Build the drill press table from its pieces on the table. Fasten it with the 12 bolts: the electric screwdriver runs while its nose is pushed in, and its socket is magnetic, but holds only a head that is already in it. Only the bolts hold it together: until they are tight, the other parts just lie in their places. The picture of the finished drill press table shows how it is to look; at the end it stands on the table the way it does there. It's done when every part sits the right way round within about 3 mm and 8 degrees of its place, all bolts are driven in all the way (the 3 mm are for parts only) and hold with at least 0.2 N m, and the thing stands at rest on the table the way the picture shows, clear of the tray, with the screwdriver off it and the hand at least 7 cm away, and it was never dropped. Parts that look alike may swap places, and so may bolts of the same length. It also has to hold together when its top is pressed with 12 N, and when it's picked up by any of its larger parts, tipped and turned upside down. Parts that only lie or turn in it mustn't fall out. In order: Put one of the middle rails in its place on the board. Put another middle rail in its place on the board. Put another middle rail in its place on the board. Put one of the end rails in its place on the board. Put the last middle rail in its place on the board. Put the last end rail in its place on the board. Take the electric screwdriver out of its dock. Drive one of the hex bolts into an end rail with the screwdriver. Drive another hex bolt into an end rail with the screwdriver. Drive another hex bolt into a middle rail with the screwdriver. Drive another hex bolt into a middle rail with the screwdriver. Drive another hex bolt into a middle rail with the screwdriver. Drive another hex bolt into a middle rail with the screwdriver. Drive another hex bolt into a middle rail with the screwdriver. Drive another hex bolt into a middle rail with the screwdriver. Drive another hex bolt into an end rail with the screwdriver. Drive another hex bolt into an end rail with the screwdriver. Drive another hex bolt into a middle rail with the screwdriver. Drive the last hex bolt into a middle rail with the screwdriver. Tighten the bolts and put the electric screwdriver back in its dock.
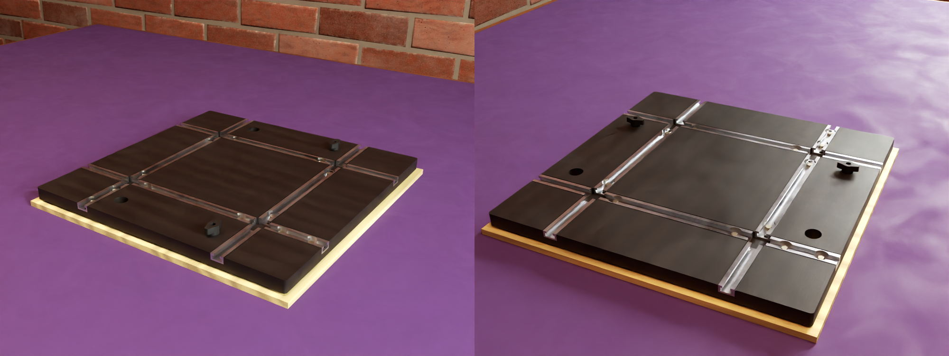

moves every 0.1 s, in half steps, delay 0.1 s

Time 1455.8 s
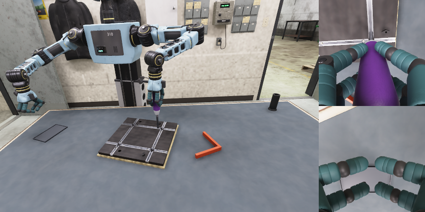C527 R316609462499600499536501593006t519489609i519511609m481511609r481489609e306545537 L492593438499600503533498594007t521511629i519487630m481493628r481510629e547518487

L500506502
L502506502
L502508502
L502510502
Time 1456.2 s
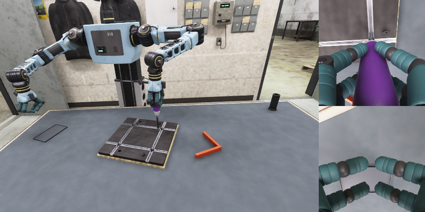C527 R316609462499600499536501593006t519489609i519511609m481511609r481489609e306545537 L492594438499600503533498594007t521511629i519487630m481493628r481510629e547519487

L500510502
hold
hold
hold
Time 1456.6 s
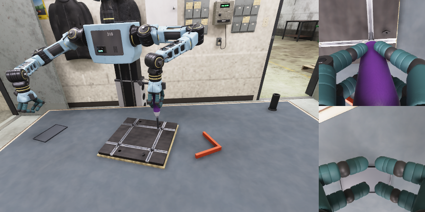C527 R316609462499600499536501593006t519489609i519511609m481511609r481489609e306545537 L492595438499600503532498595006t522510629i519487630m481494628r481510629e547519487

hold
hold
hold
hold
